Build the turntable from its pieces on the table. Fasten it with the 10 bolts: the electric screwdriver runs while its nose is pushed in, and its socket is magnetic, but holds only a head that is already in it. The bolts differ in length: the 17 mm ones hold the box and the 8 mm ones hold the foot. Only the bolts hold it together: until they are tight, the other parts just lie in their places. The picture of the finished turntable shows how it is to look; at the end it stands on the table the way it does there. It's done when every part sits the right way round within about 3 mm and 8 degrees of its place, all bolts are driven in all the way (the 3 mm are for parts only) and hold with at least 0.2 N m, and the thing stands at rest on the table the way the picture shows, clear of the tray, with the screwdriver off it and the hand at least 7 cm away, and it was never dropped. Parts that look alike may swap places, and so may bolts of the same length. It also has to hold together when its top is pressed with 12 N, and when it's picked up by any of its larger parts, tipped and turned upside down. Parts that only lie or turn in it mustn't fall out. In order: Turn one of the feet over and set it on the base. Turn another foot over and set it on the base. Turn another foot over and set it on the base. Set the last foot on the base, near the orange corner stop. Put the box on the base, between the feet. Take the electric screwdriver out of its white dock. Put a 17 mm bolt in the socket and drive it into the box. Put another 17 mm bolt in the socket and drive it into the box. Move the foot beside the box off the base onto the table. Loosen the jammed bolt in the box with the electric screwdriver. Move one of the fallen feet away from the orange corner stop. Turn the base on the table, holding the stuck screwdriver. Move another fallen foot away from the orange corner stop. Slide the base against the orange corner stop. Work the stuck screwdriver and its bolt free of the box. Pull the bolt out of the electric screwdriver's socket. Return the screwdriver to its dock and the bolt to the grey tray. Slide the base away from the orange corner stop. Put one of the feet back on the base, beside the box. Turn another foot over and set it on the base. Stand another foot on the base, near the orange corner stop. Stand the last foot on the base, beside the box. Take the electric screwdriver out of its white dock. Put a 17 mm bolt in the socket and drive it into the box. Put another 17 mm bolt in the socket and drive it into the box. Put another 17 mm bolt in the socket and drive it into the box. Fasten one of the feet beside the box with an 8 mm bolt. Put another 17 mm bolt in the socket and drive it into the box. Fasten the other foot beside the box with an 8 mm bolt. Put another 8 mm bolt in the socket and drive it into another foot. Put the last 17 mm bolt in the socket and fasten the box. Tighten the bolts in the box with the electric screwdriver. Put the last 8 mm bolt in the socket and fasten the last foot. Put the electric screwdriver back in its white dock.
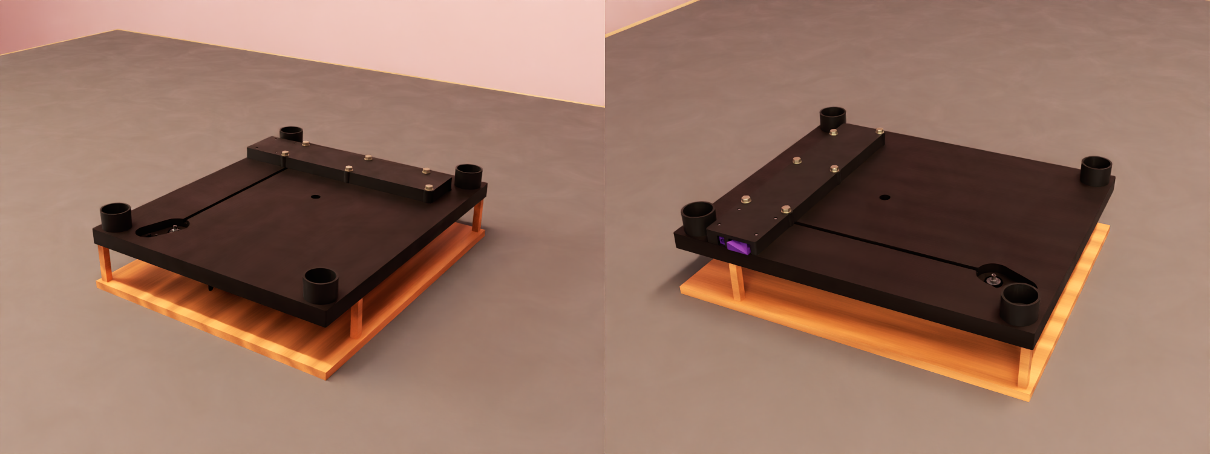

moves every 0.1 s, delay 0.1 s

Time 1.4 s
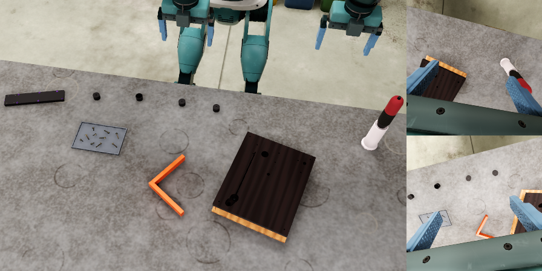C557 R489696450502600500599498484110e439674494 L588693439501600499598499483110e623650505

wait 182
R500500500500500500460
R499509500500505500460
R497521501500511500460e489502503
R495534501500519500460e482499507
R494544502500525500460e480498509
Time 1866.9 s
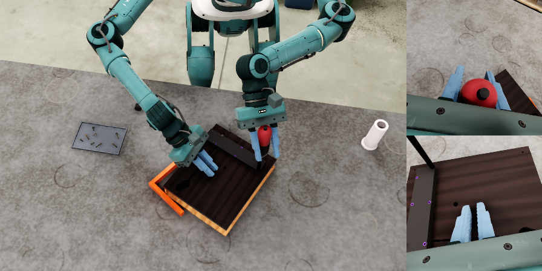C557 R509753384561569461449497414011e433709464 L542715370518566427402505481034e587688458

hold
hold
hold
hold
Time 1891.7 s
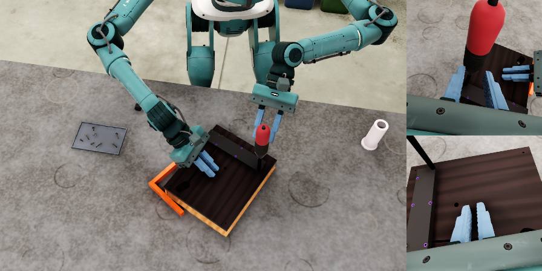C557 R509753383561569461449497414011e433709464 L539721387473563427408506539030e619695464

hold
hold
hold
hold
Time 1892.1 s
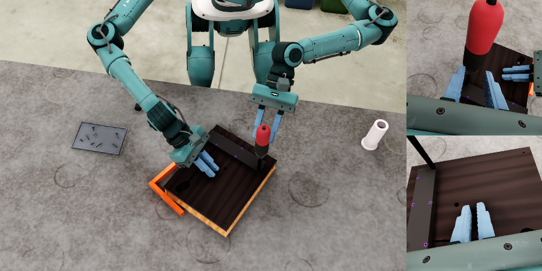C557 R509753383561569461449497414011e433709464 L539721387473563427408506539030e619695464

hold
hold
hold
hold
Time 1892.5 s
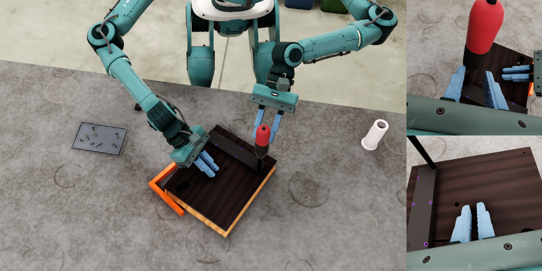C557 R509753383561569461449497414011e433709464 L539721387473563427408506539030e619695464

hold
hold
hold
hold
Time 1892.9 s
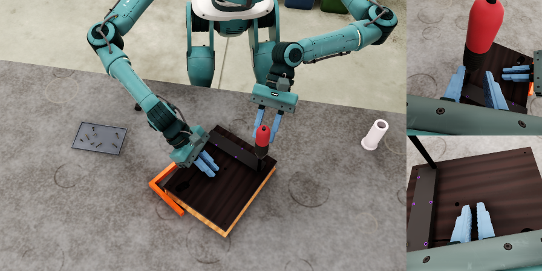C557 R509753383561569461449497414011e433709464 L539721387473563427408506539030e619695464

hold
hold
hold
hold
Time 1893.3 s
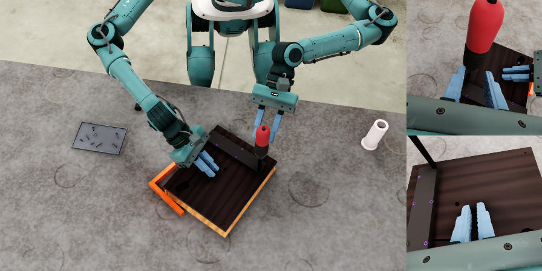C557 R509753383561569461449497414011e433709464 L539721387473563427408506539030e619695464

hold
hold
hold
hold
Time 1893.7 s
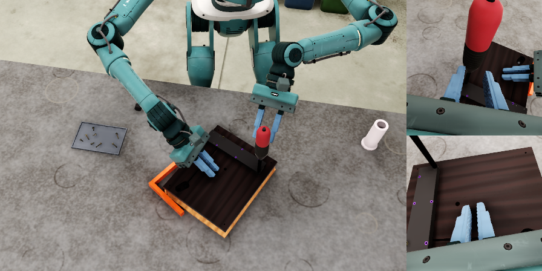C557 R509753383561569461449497414011e433709464 L539721387473563427408506539030e619695464

hold
hold
hold
hold
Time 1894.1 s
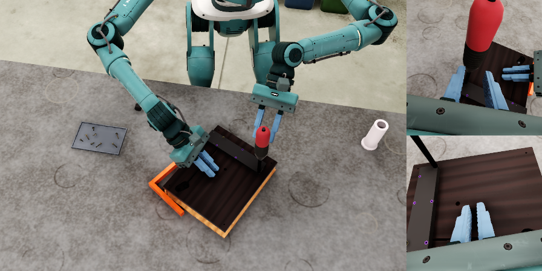C557 R509753383561569461449497414011e433709464 L539721387473563427408506539030e619695464

hold
hold
hold
hold
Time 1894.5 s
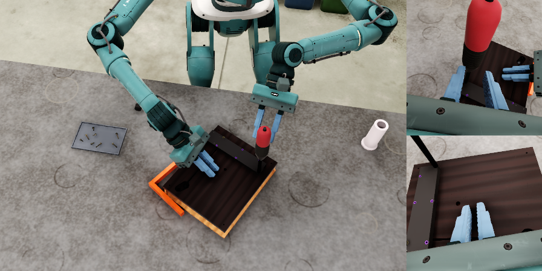C557 R509753383561569461449497414011e433709464 L539721387473563427408506539030e619695464

hold
hold
hold
hold
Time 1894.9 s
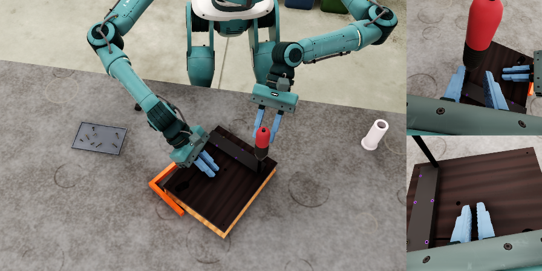C557 R509753383561569461449497414011e433709464 L539721387473563427408506539030e619695464

hold
hold
hold
hold
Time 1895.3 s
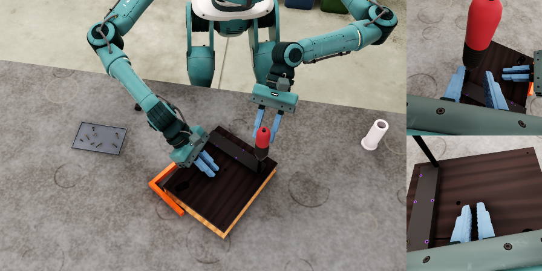C557 R509753383561569461449497414011e433709464 L539721387473563427408506539030e619695464

hold
hold
hold
hold
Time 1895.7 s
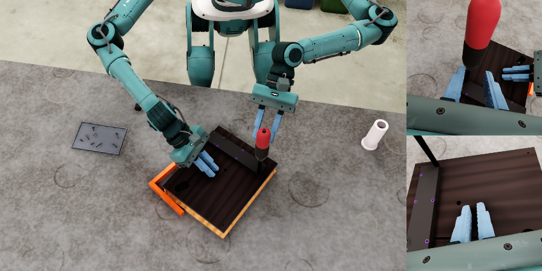C557 R509753383561569461449497414011e433709464 L539721387473563427408506539030e619695464

L500501500
L502505499500506500500
L504511497501513500500
L507517496502519501500
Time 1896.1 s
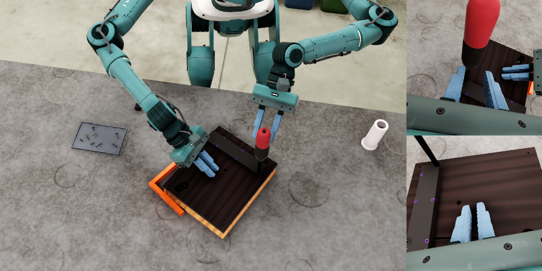C557 R509753383561569461449497414011e433709464 L540722386468563429411506545030e621696465

L508521495502525501500
L507521494502527502500
L505520494501526502500
L502520493500525502500
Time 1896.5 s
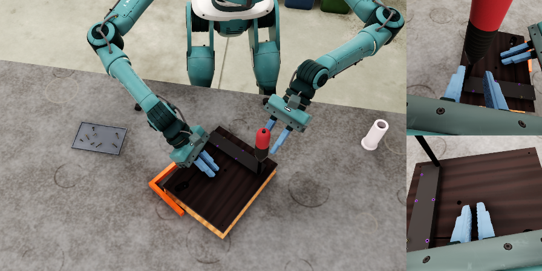C557 R509753383561569461449497414011e433709464 L542731384444564448433501574030e626701468

L499521492501526502500
L498519493501524502500
L497513496500519502500
L498508498499512501500
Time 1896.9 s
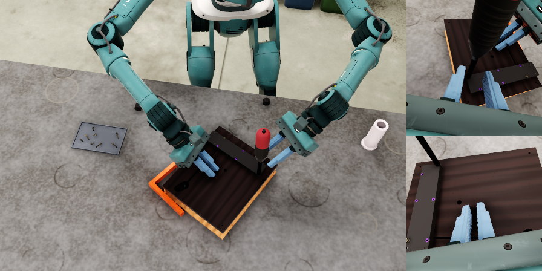C557 R509753383561569461449497414011e433709464 L541739381427562472463498593030e616708465

L499504499
L500502500500501500500
hold
hold
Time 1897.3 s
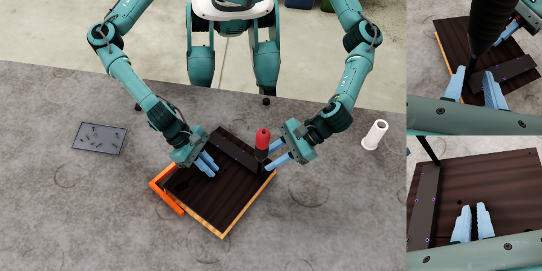C557 R509753383561569461449497414011e433709464 L541740381424561478470498596030e614709464

hold
hold
hold
hold
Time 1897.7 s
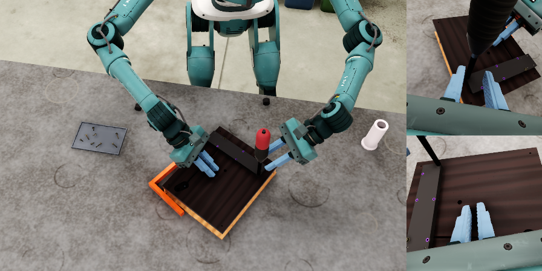C557 R509753383561569461449497414011e433709464 L541740381424561477470498595030e614709464

hold
hold
hold
hold
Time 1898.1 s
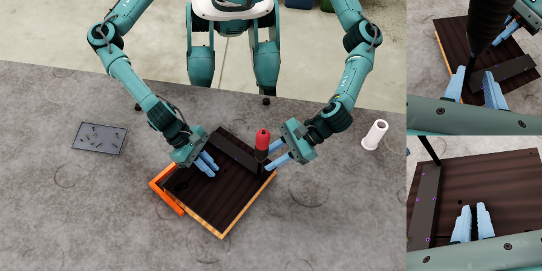C557 R509753383561569461449497414011e433709464 L541740381424561477470498595030e614709464

hold
hold
hold
hold
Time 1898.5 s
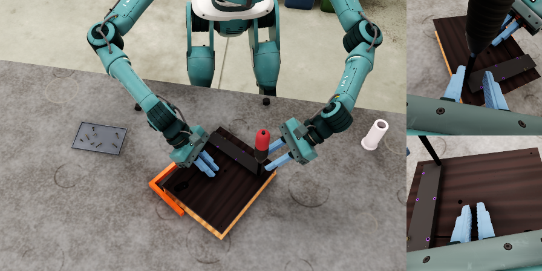C557 R509753383561569461449497414011e433709464 L541740381424561477470498595030e614709464

hold
hold
hold
hold
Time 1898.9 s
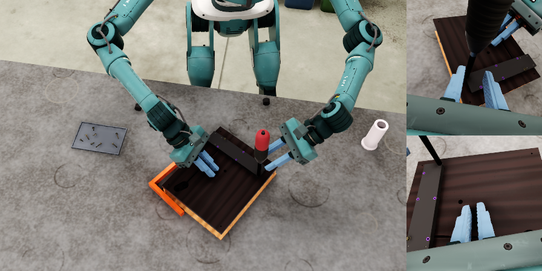C557 R509753383561569461449497414011e433709464 L541740381424561477470498595030e614709464

hold
hold
hold
hold
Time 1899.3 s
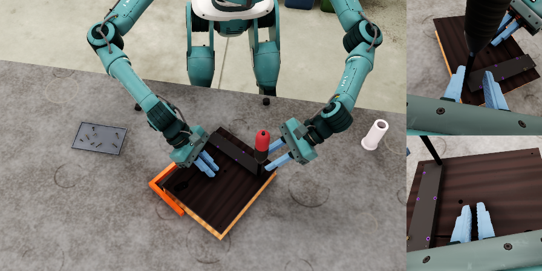C557 R509753383561569461449497414011e433709464 L541740381424561477470498595030e614709464

hold
hold
hold
hold
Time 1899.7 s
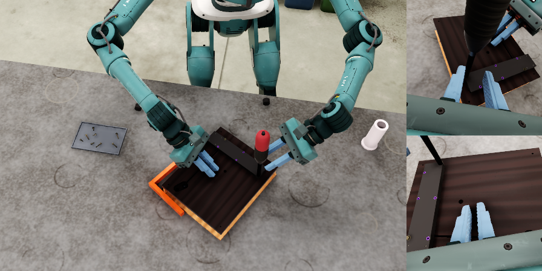C557 R509753383561569461449497414011e433709464 L541740381424561477470498595030e614709464

hold
hold
hold
hold
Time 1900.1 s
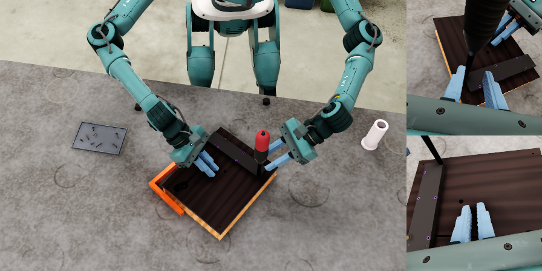C557 R509753383561569461449497414011e433709464 L541740381424561477470498595030e614709464

hold
hold
hold
hold
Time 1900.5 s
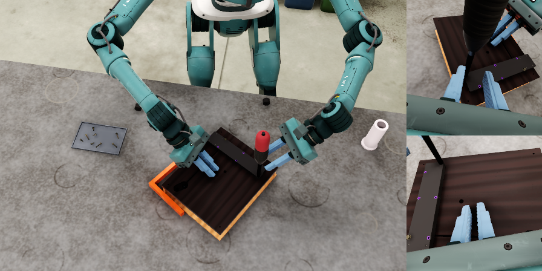C557 R509753383561569461449497414011e433709464 L541740381424561477470498595030e614709464

hold
hold
hold
hold
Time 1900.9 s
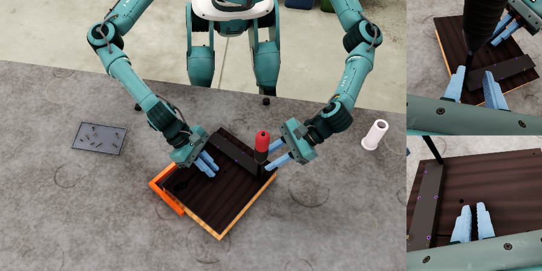C557 R509753383561569461449497414011e433709464 L541740381424561477470498595030e614709464

hold
hold
hold
hold
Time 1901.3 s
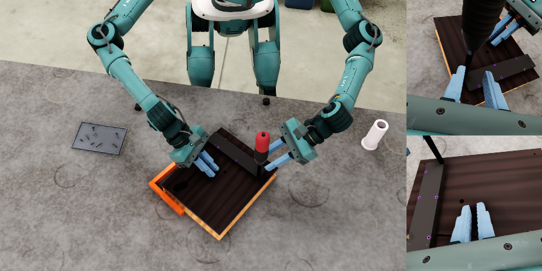C557 R509753383561569461449497414011e433709464 L541740381424561477470498595030e614709464

hold
hold
hold
hold
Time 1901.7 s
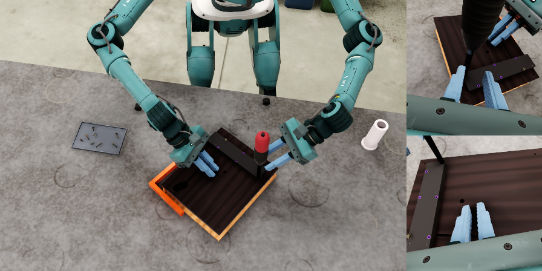C557 R509753383561569461449497414011e433709464 L541740381424561477470498595030e614709464

hold
hold
hold
hold
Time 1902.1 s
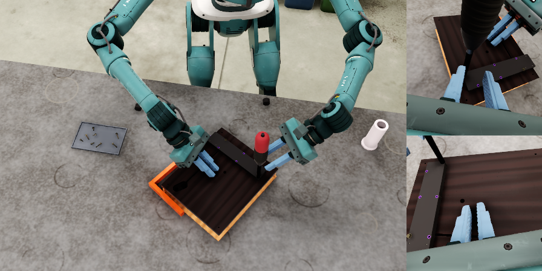C557 R509753383561569461449497414011e433709464 L541740381424561477470498595030e614709464

R499504499
R499507499
R500509500
R500510501
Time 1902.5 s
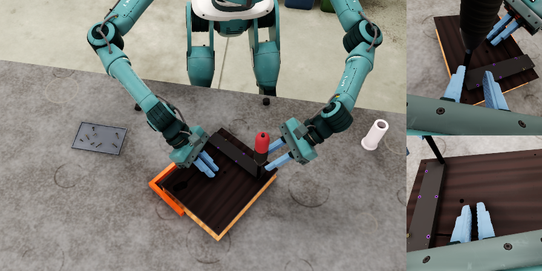C557 R509753383562568461449497414011e433709464 L541740381424561477470498595030e614709464

R500512501
hold
hold
hold
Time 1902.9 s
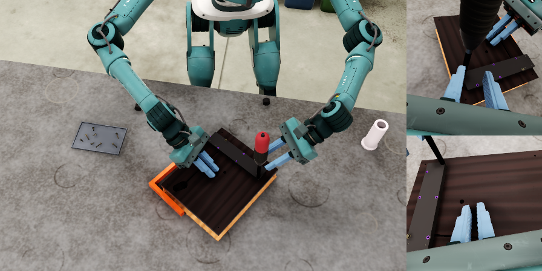C557 R509753383562567460449497414011e433710464 L541740382424561477470499595030e614709464

hold
hold
hold
hold
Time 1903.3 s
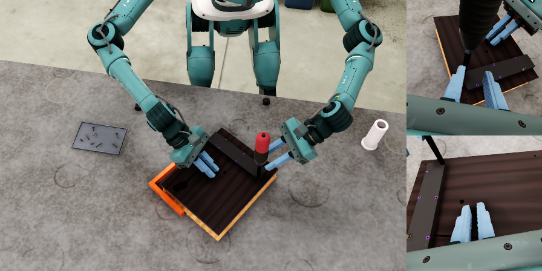C557 R509753383562567460449497414011e433710464 L541740382424561477470499595030e614709464

hold
hold
hold
hold
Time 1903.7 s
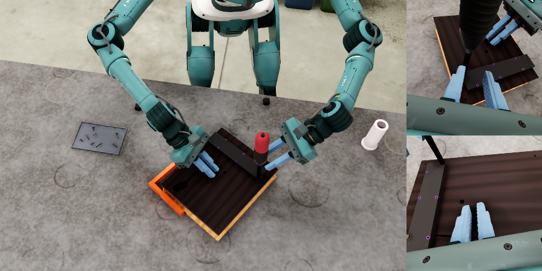C557 R509753383562567460449497414011e433710464 L541740382424561477470499595030e614709464

hold
hold
hold
hold
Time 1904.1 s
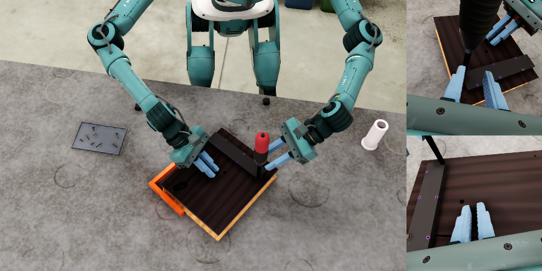C557 R509753383562567460449497414011e433710464 L541740382424561477470499595030e614709464

hold
hold
hold
hold
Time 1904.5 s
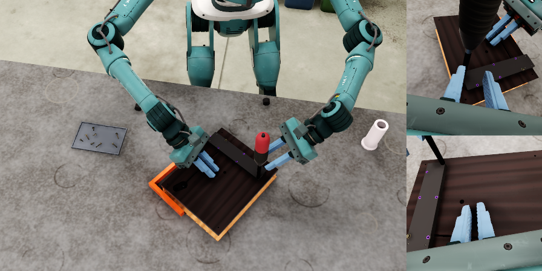C557 R509753383562567460449497414011e433710464 L541740382424561477470499595030e614709464

hold
L499501498
L497504494500500501500
L493506490499501502500
